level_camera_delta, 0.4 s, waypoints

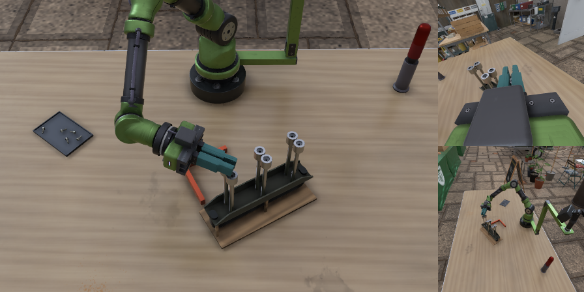R 6 722 539, 92 17 -35, -36 2 -93, 8. Camera 956, -1 78 63, 100 2 0

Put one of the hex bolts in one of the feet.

R501504499500500500492
